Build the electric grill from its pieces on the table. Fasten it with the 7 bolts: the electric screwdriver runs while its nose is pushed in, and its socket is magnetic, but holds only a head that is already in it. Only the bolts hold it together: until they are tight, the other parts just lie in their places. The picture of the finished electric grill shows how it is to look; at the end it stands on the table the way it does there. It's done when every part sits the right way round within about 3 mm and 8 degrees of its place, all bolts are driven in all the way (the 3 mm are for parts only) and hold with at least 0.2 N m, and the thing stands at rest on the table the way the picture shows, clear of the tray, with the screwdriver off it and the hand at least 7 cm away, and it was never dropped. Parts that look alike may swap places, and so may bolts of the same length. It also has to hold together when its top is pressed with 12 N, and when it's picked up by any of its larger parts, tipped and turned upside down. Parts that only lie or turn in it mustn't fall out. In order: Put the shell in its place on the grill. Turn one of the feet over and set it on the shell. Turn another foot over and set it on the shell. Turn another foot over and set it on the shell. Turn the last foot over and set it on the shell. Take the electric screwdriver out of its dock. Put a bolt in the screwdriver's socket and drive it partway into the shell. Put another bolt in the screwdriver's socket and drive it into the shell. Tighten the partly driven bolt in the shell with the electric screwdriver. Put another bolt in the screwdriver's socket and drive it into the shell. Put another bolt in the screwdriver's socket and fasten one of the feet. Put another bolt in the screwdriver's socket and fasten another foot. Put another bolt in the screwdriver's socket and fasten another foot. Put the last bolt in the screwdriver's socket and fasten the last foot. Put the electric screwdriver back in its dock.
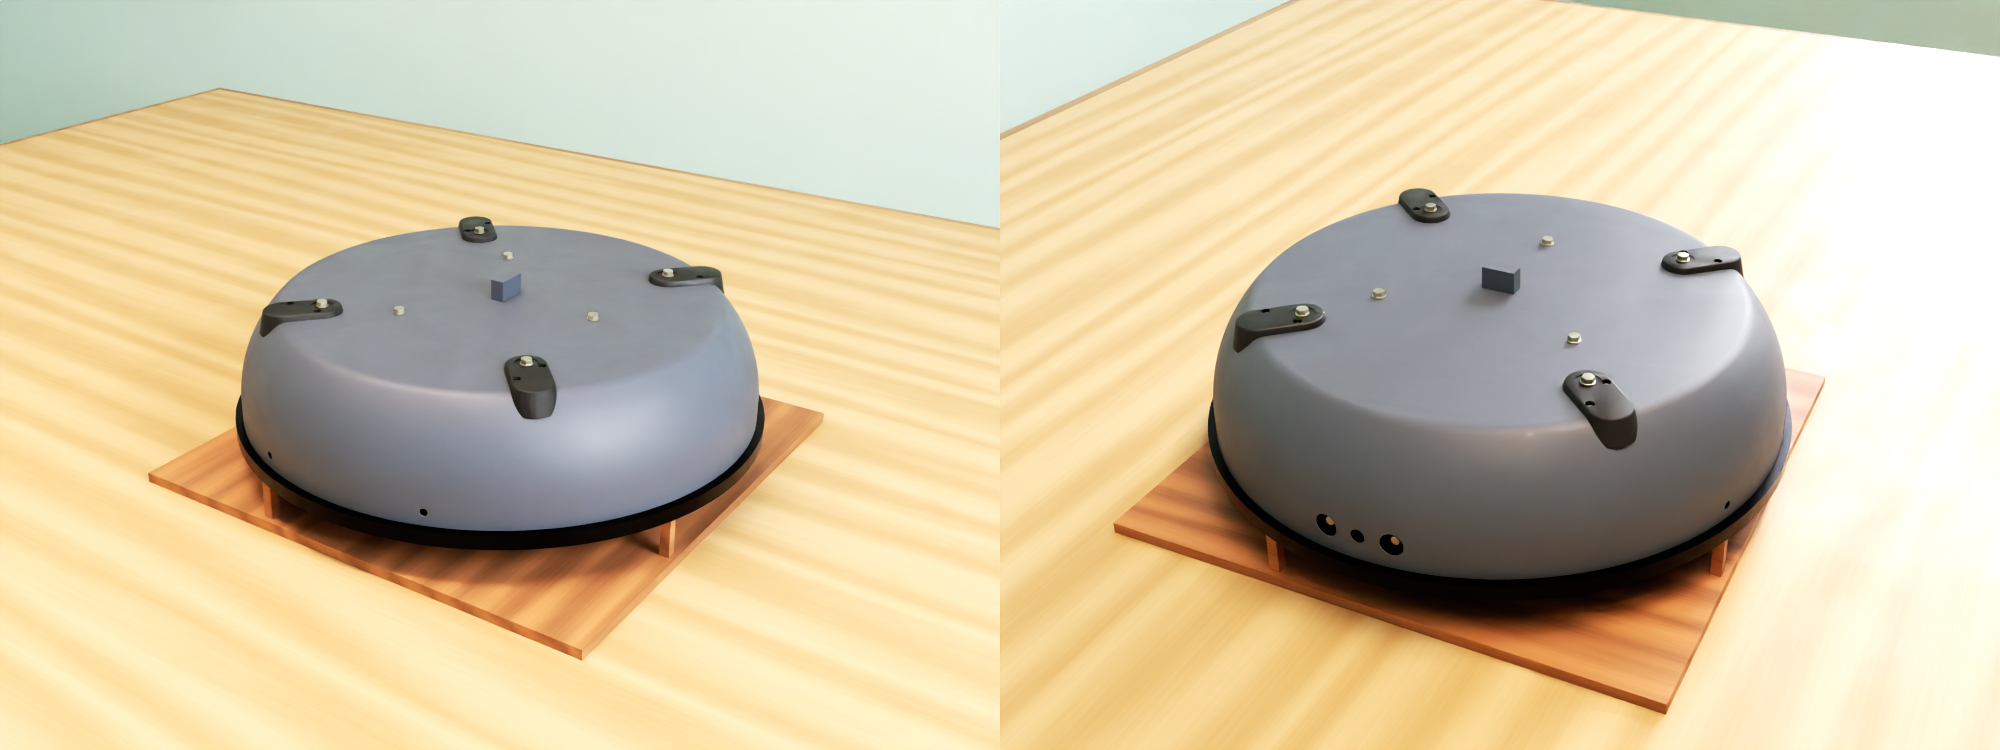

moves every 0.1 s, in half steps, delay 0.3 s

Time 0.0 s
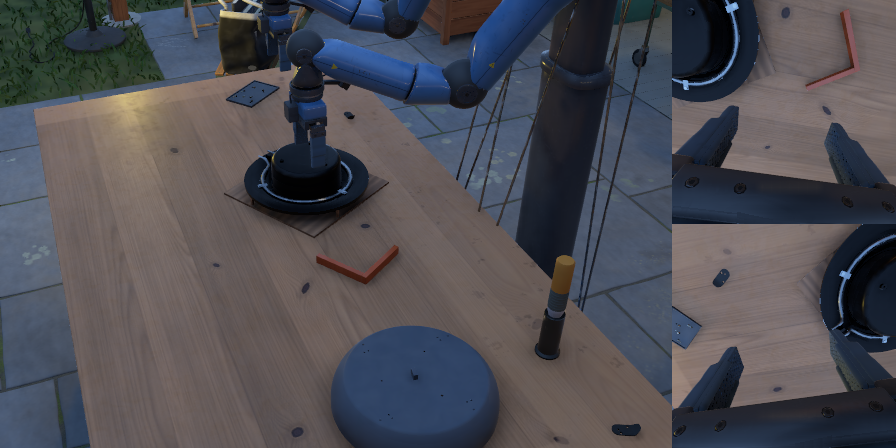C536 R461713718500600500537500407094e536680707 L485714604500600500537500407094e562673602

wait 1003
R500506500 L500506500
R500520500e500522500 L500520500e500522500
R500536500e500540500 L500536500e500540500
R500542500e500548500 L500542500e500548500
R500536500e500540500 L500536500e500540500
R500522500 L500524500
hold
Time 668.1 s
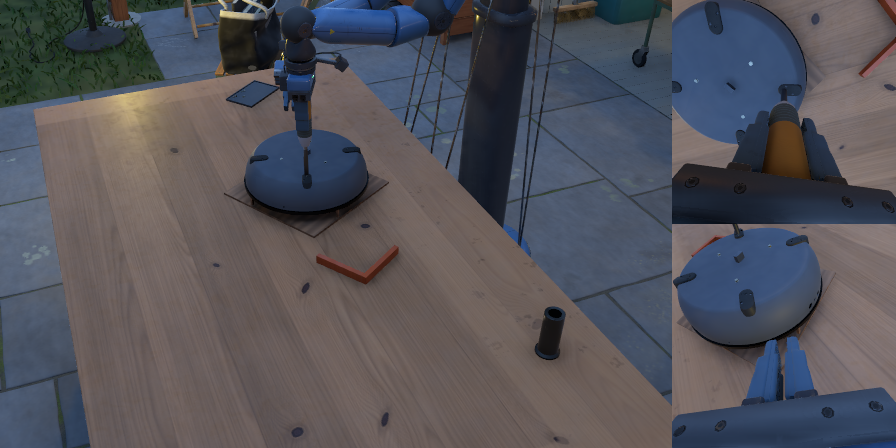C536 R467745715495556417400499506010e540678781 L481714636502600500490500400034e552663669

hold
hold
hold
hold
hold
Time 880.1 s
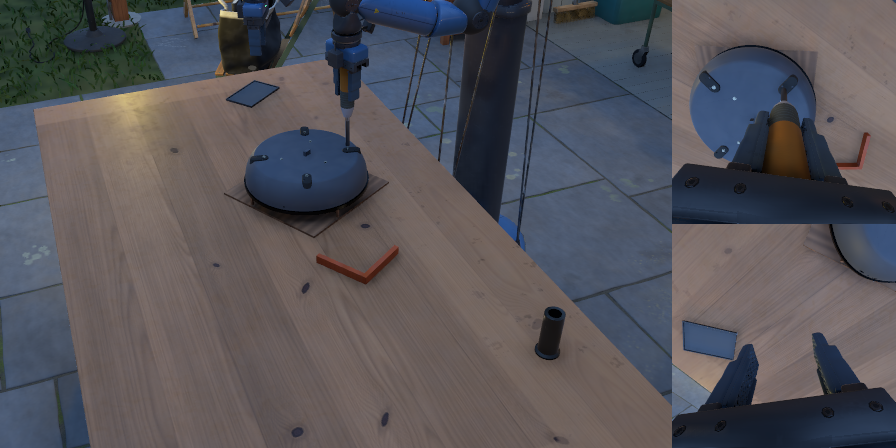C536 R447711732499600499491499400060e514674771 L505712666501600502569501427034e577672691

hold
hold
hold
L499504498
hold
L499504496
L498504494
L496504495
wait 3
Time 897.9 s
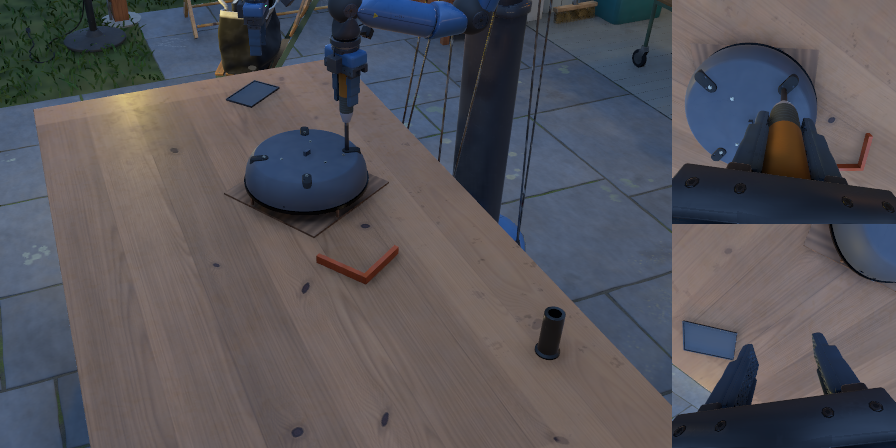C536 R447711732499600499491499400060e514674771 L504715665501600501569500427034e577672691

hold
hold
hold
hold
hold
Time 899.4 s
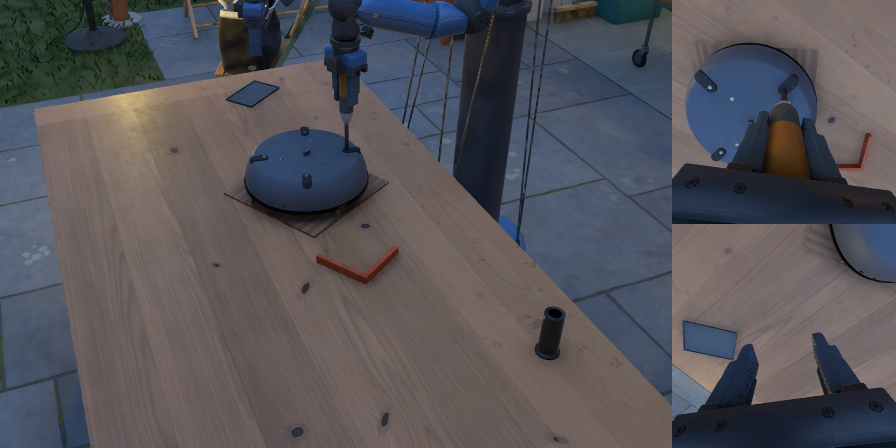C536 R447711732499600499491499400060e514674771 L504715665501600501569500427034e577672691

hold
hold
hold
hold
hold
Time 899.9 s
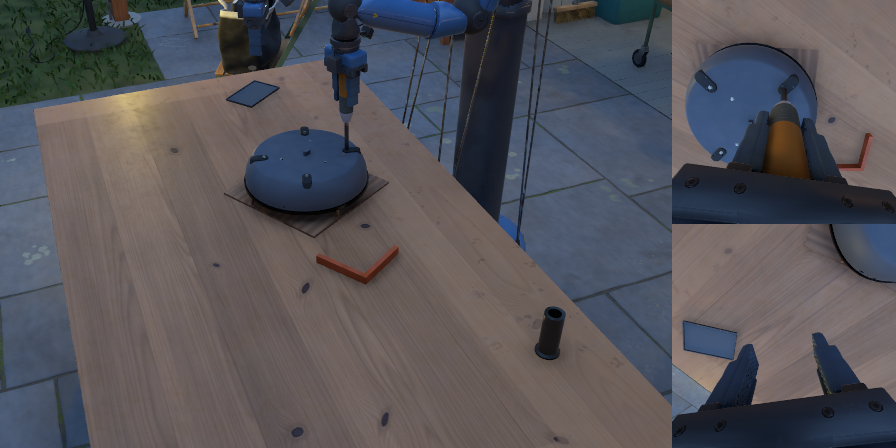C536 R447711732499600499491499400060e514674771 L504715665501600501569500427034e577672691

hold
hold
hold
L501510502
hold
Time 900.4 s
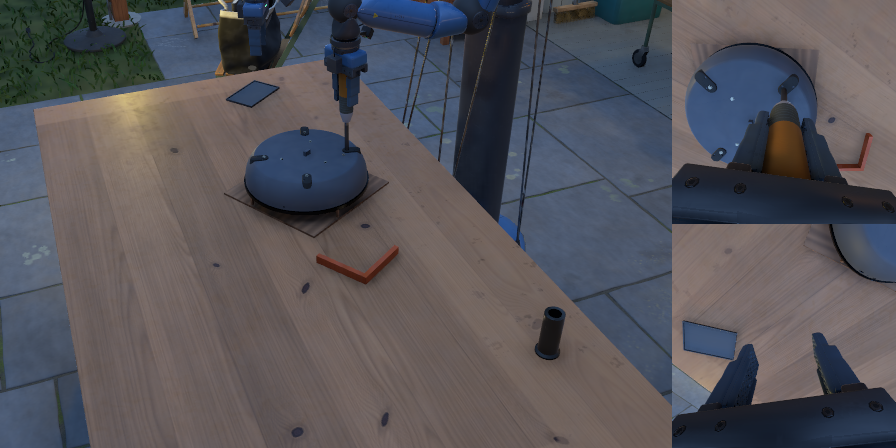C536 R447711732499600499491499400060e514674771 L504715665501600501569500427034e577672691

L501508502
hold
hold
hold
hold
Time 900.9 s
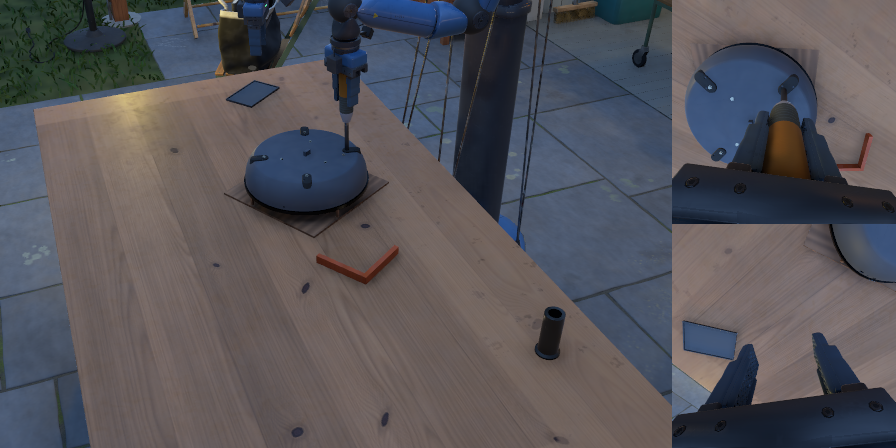C536 R447711732499600499491499400060e514674771 L504715666501600501569500427034e577672691

hold
hold
hold
hold
hold
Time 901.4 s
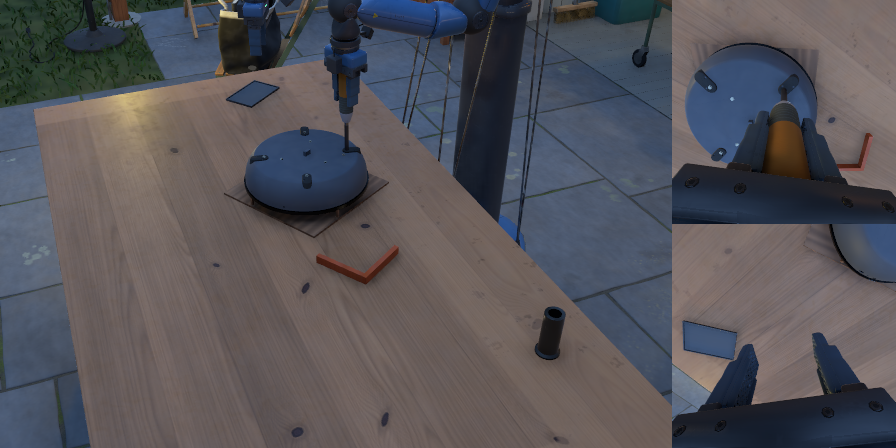C536 R447711732499600499491499400060e514674771 L504715666501600501569500427034e577672691

hold
hold
hold
hold
hold
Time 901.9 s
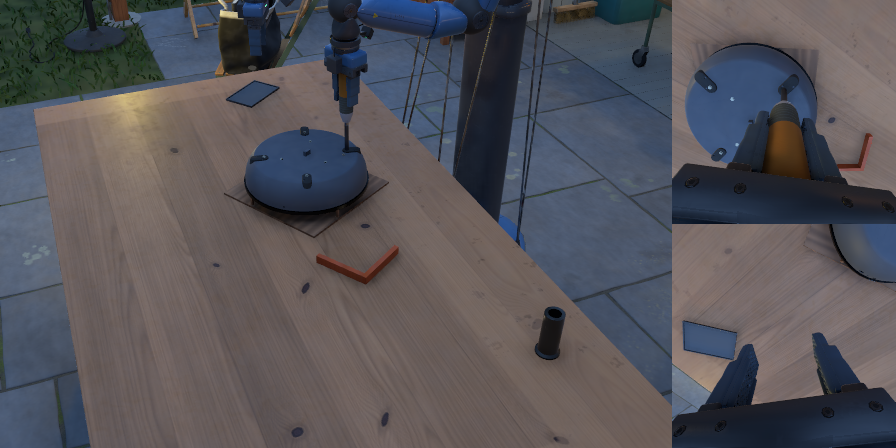C536 R447711732499600499491499400060e514674771 L504715666501600501569500427034e577672691

hold
L503510500
hold
hold
hold
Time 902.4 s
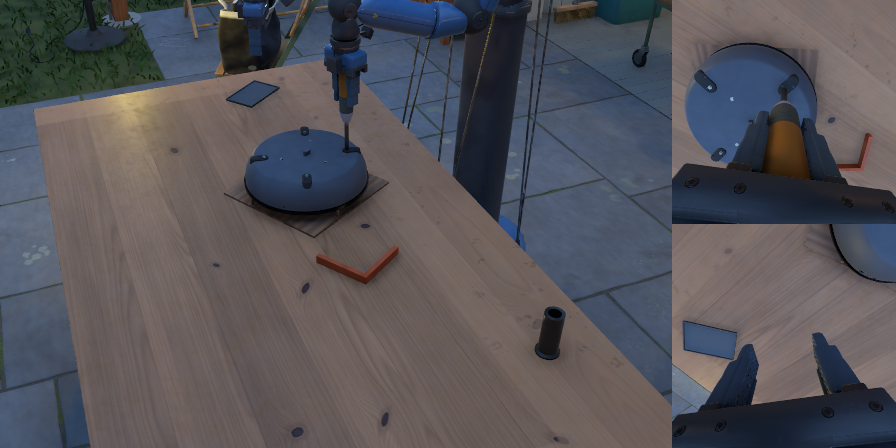C536 R447711732499600499491499400060e514674771 L504715665501600501569500427034e577672691

hold
hold
hold
hold
hold
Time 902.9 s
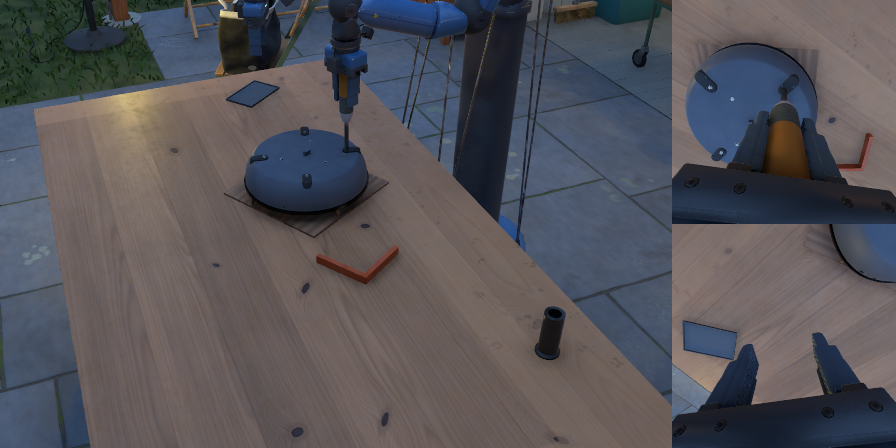C536 R447711732499600499491499400060e514674771 L504715665501600501569500427034e578672691

hold
hold
hold
hold
hold
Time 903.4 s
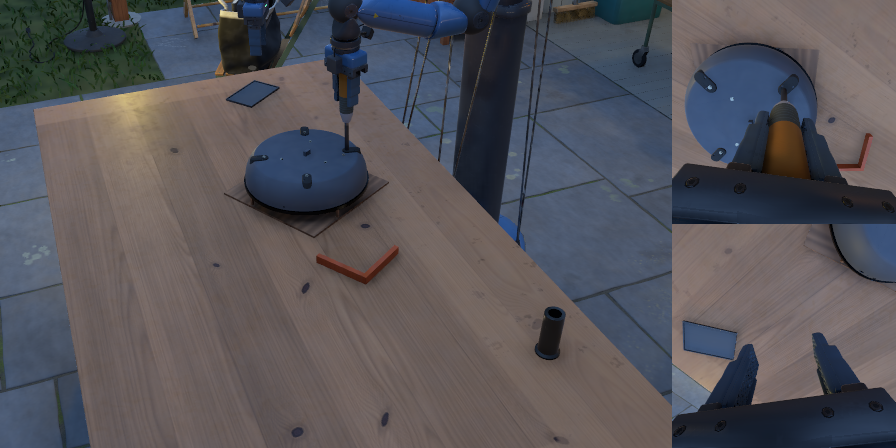C536 R447711732499600499491499400060e514674771 L504715665501600501569500427034e578672691

hold
hold
hold
hold
hold
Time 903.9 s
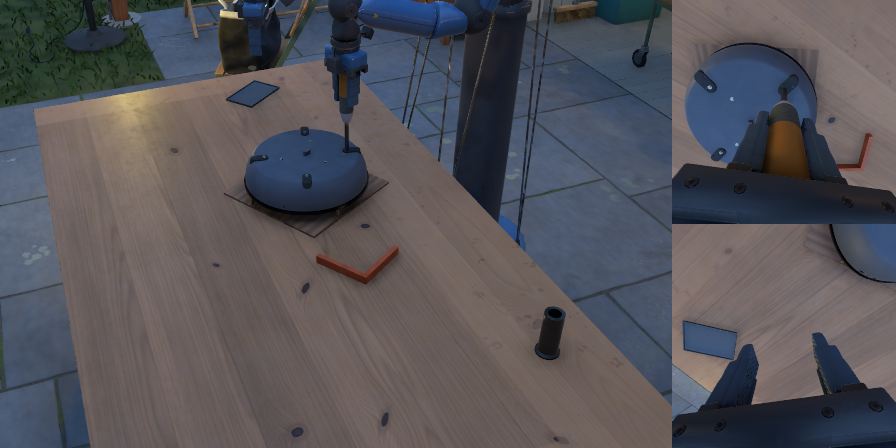C536 R447711732499600499491499400060e514674771 L504715665501600501569500427034e578672691

L503512500
hold
hold
hold
hold
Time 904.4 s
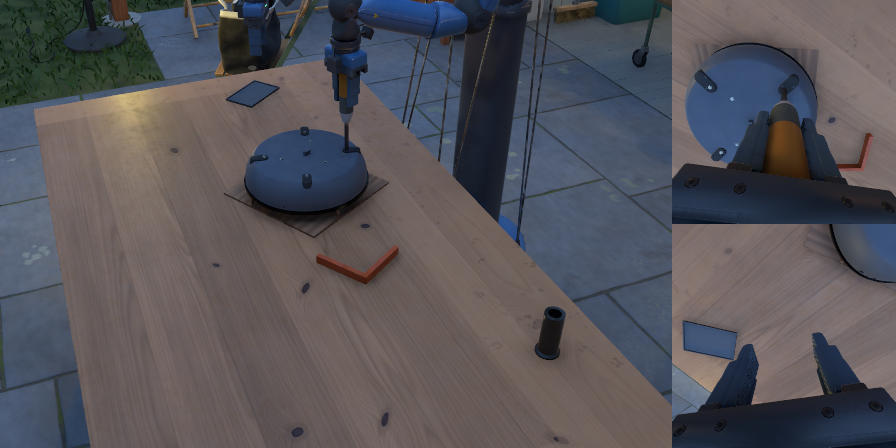C536 R447711732499600499491499400060e514674771 L504715665501600501569500427034e578672691

hold
hold
hold
hold
hold
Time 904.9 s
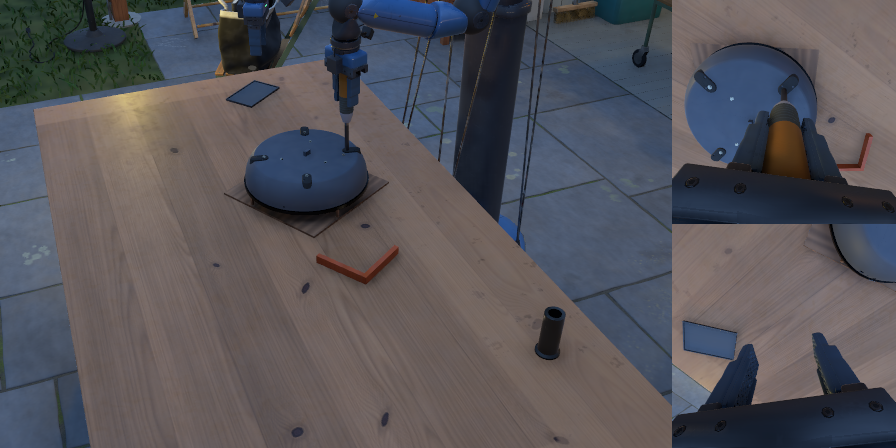C536 R447711732499600499491499400060e514674771 L504715665500600501569500427034e578672691

hold
hold
hold
hold
hold
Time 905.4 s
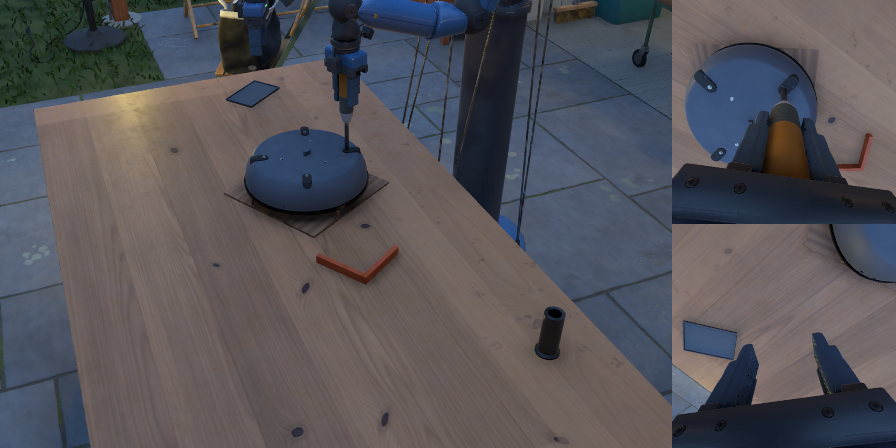C536 R447711732499600499491499400060e514674771 L504715665501600501569500427034e578672691

hold
hold
hold
L501512502
hold
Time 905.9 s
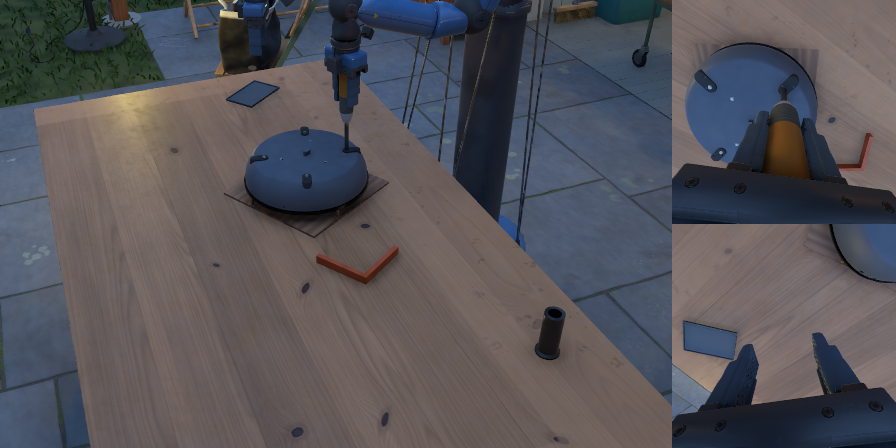C536 R447711732499600499491499400060e514674771 L504715665501600501569500427034e578672691

hold
hold
hold
hold
hold
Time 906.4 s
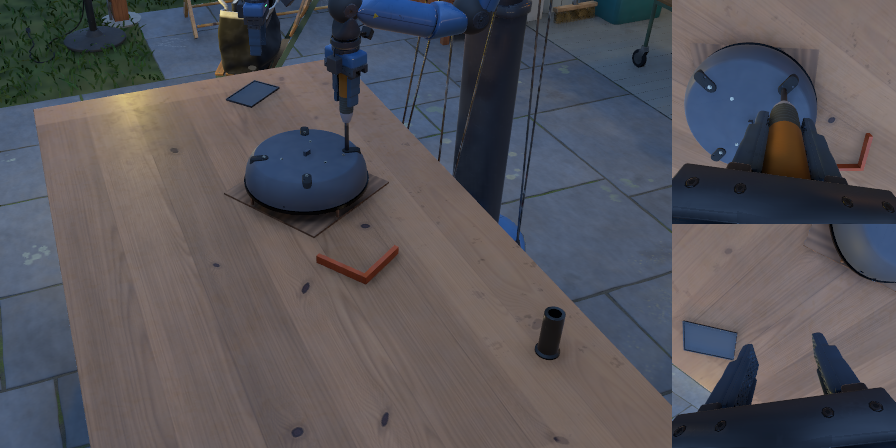C536 R447711732499600499491499400060e514674771 L504715665501600501569500427034e578672691

hold
hold
hold
hold
hold
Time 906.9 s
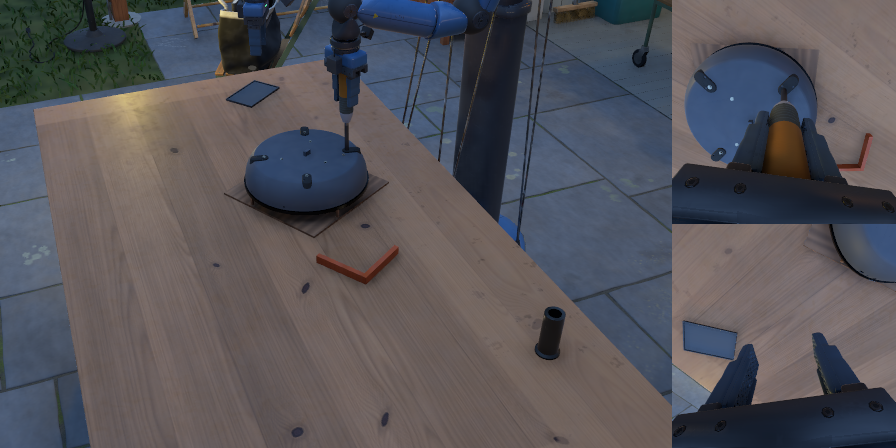C536 R447711732499600499491499400060e514674771 L504715665501600501569500427034e577672691

hold
hold
hold
hold
L503510500
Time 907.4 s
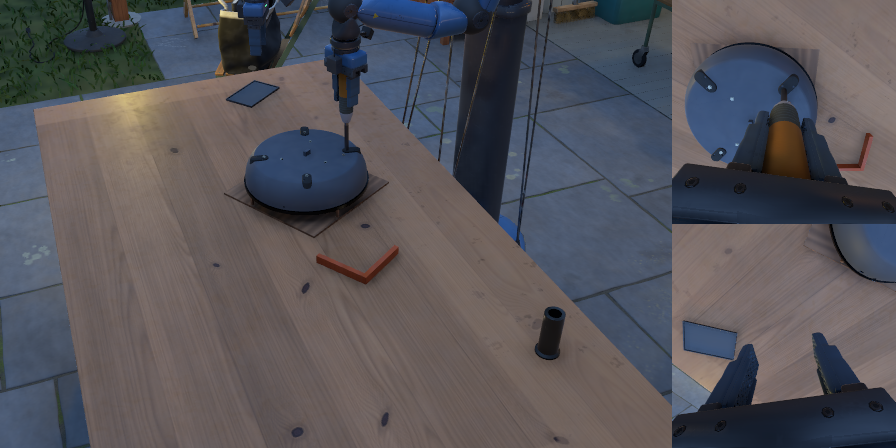C536 R447711732499600499491499400060e514674771 L504715665501600501569500427034e577672691

L501500502
L503490500
L503482500
L506478498
L510476490
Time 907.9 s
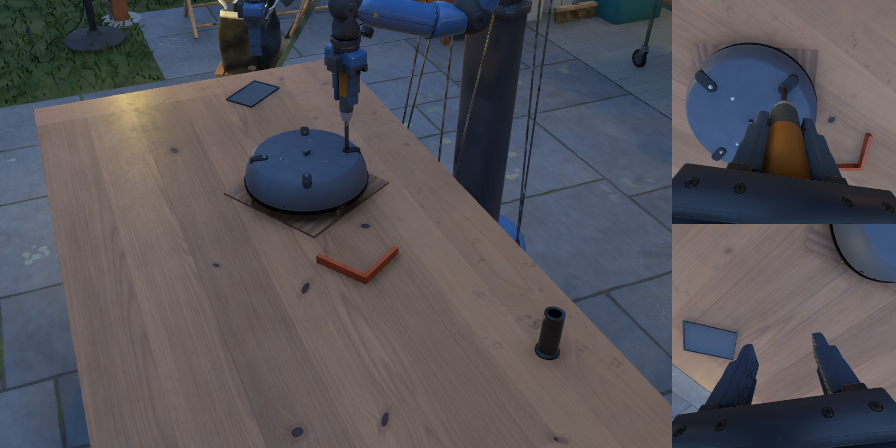C536 R447711732499600499491499400060e514674771 L504714665501600501569500427034e577672691

L514480485
L507488490
hold
hold
hold
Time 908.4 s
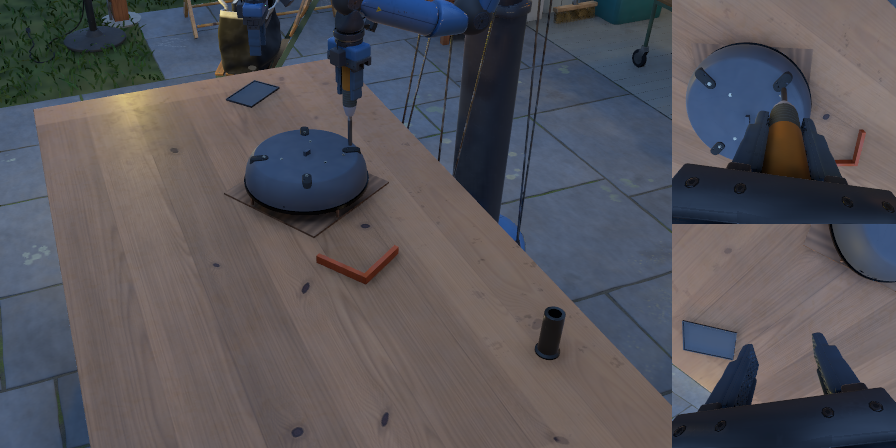C536 R447711732499600499491499400060e514674770 L506709663501600501569500427034e578672690

hold
hold
hold
hold
hold
hold
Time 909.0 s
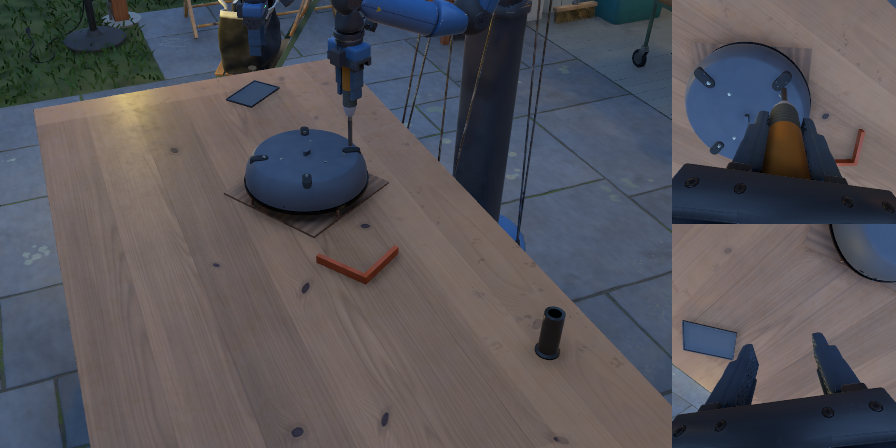C536 R447711732499600499491499400060e514674771 L506710663501600501569500427034e578672690

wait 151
L508496497
L521494492
L540492483498500501500
L559490472
L571488465497500502500
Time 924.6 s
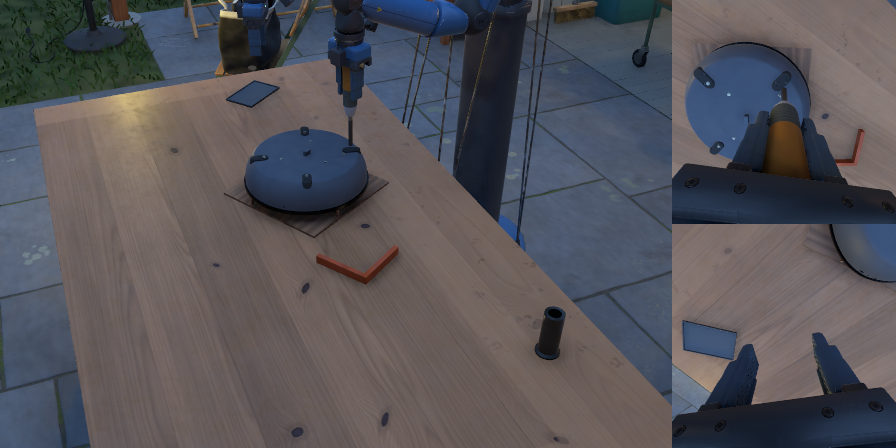C536 R447711732499600499491499400060e514674771 L507709662501600501569500427034e579672690

L577490466495500504500
L582496467495500504500
L586498465
L586502465
L586508465
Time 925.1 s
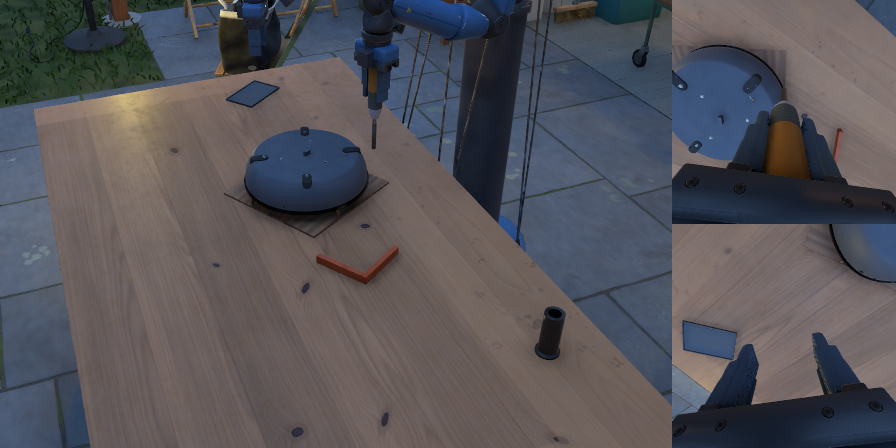C536 R447711732499600499491499400060e514674771 L525707654498600498569500427034e593676693

L580512467497500500500
L570512471
L555510477
L537506483
L520502490
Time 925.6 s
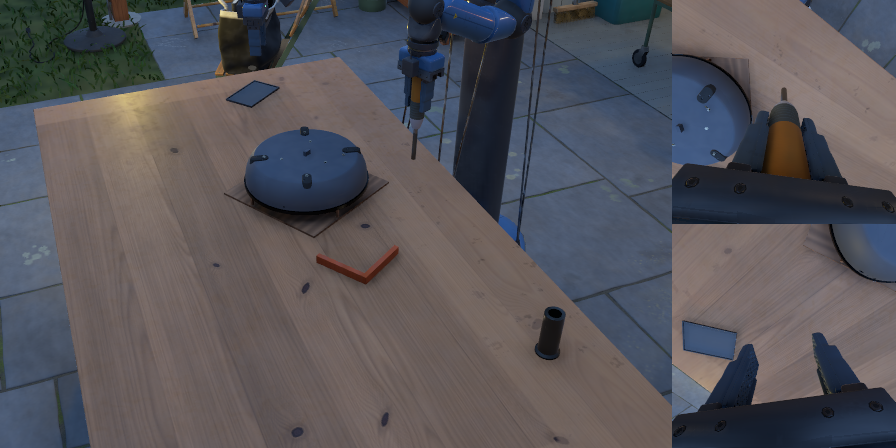C536 R447711732499600499491499400060e514674771 L548710645497600497568500427034e605678699

L506498495498500501500
hold
hold
hold
hold
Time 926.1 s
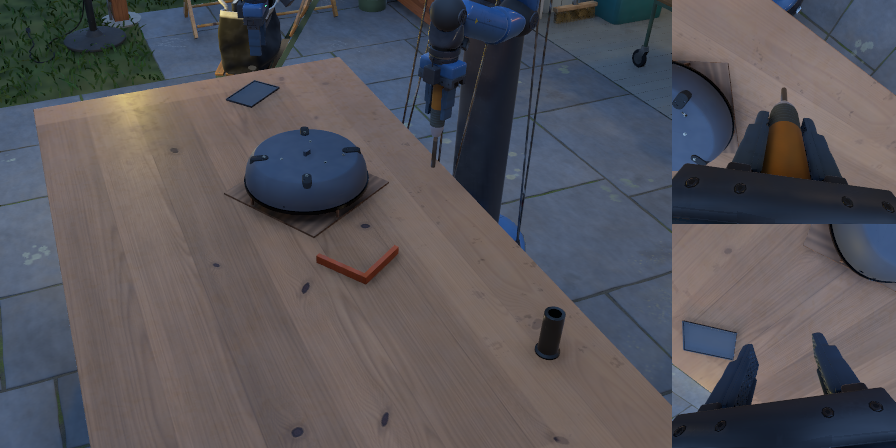C536 R447711732499600499491499400060e514674771 L555711641497600497568500427034e607678701

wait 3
B500503499
B502513495
B504527489
B506540484
B507548481
B508550481
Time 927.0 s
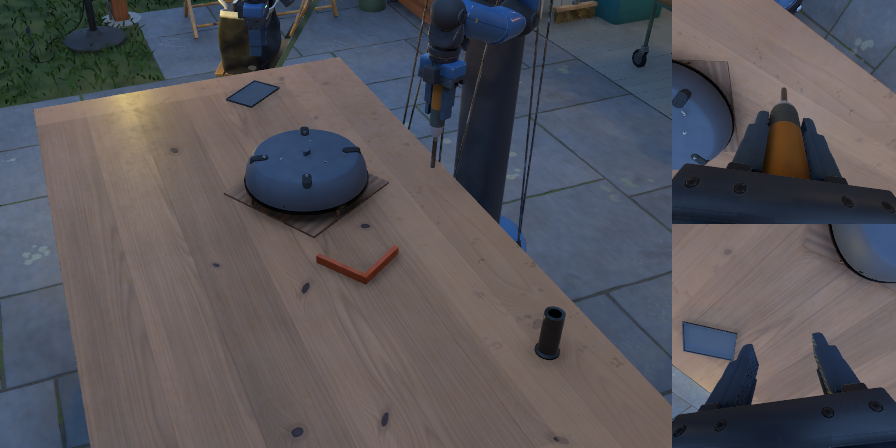C536 R448711732499600499490499401060e518674767 L555711640497600496568499426034e609678696

B507545482
B506535485
B504521491
B501509496
B500509495
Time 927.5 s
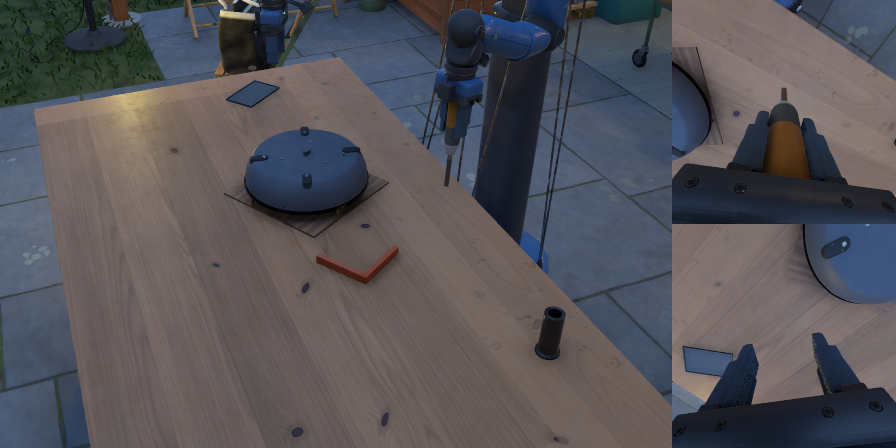C536 R462710717498600500483500401060e532674750 L563712618496600498562501422034e618678673

B501521491
B503535487
B503545484
B503549483
B503547483
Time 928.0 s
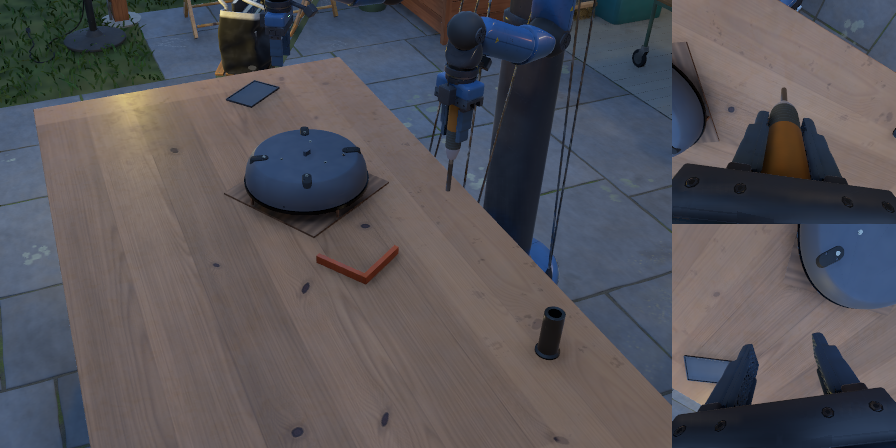C536 R464712717500600498480498402060e538674743 L562710615497600496560498420034e622678663

B504539484
B503528488
B501515493
hold
hold
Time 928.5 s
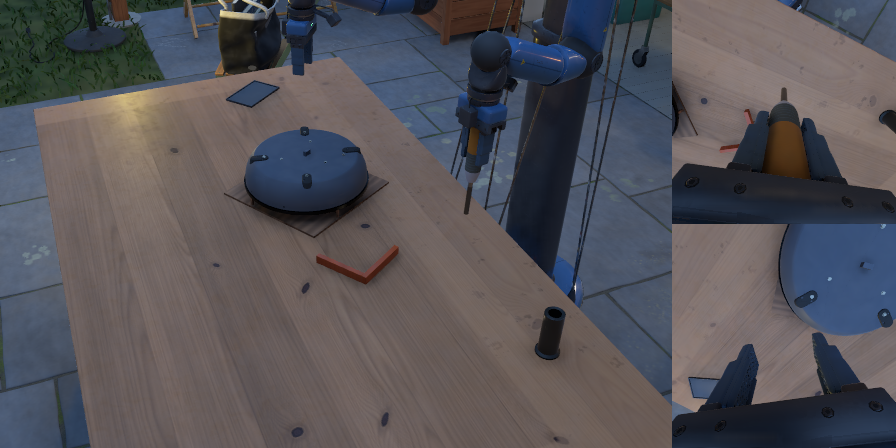C536 R478710701498600500474500403060e550674729 L570712593496600498555501417034e629678645

hold
hold
hold
hold
hold
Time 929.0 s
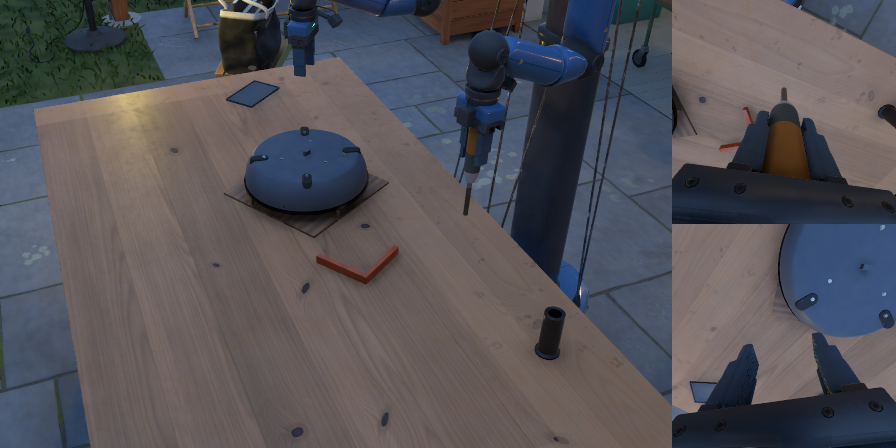C536 R478711702499600499473499404060e552674727 L569711593496600497554499416034e630678642

hold
hold
hold
hold
hold
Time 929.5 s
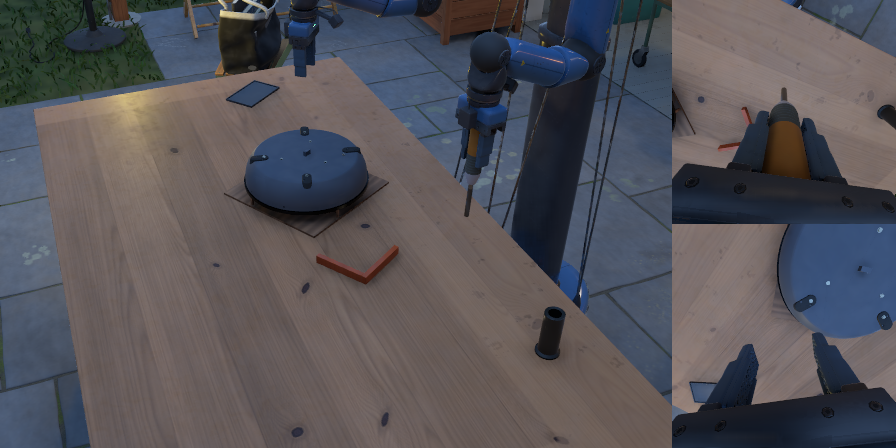C536 R479711701499600500473499404060e552674727 L569711592496600497554500416034e630678642

hold
hold
hold
hold
hold
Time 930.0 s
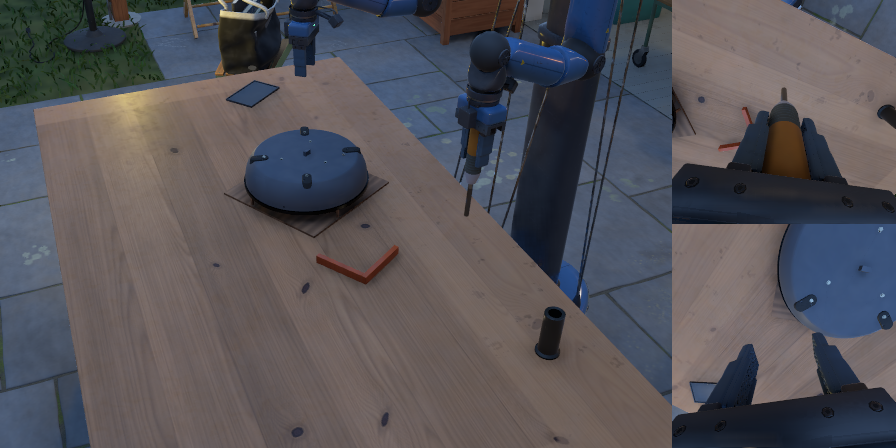C536 R479711701499600500473499404060e552674727 L569711592496600497554500416034e630678642

hold
hold
hold
hold
hold
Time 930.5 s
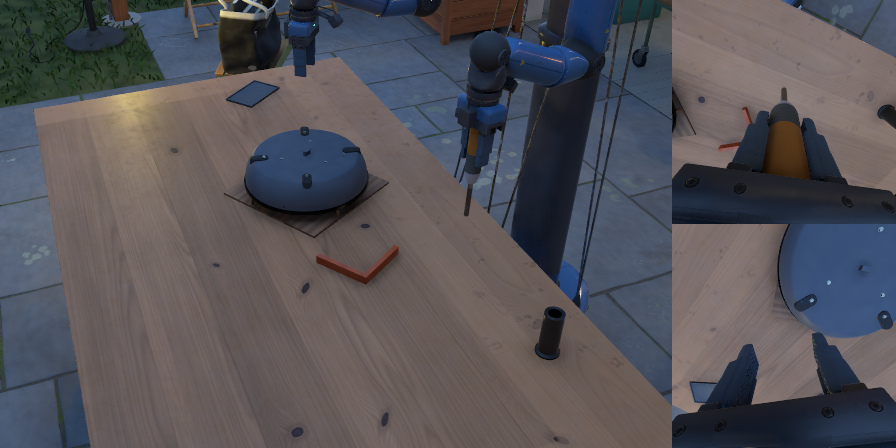C536 R479711701499600500473499404060e552674727 L569711592496600497554500416034e630678642

hold
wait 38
R503502497501504499496
R510510487506514497500
R518520473510528496488
R529532458514544494500
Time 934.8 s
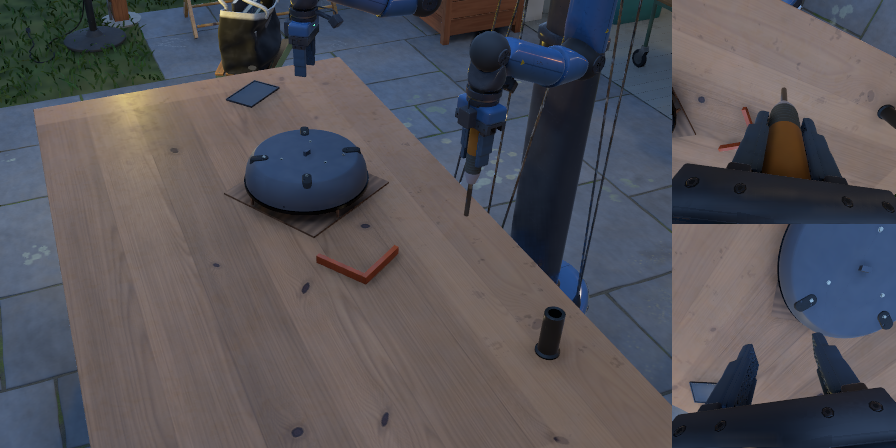C536 R479711701499600500472500404060e552674727 L569711592496600497554500416034e630678642

R535540448520556497485
R538542442525560499500
R538542440527560504491
R538544440527560509500
R538544440529560516491
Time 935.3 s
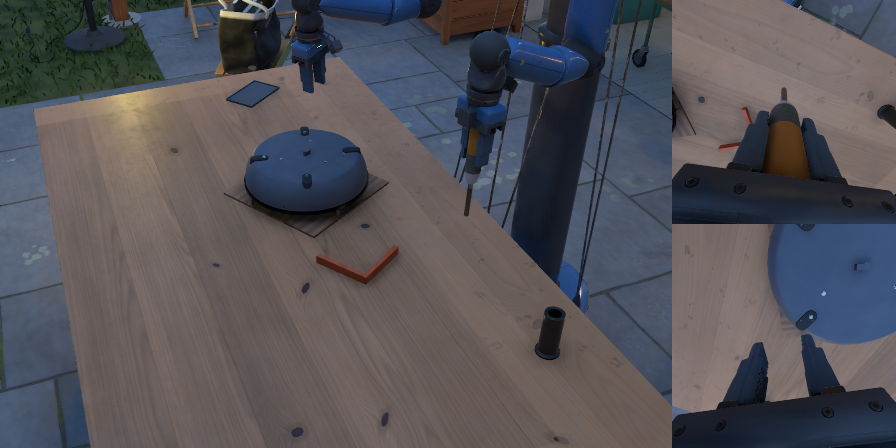C536 R487721689506599515435516426038e551673720 L569711592496600497554500416034e630678642

R538544440530558520500
R537540441529554525492
R533538445525548529500
R527532454521540528500
R520522467515528522500
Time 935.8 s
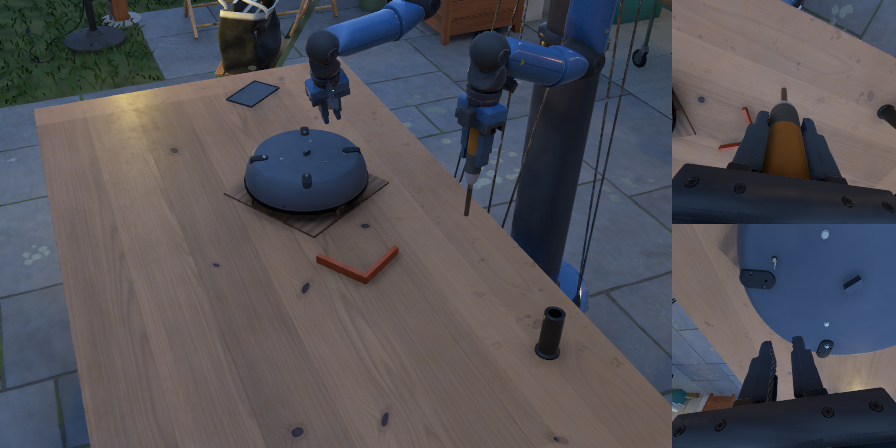C536 R496732674507593537406518472014e549670710 L569711592496600497554500416034e630678642

R514514480507516515500
R505506491502508507500
R501500499500502500503
R499498501500500500500
hold
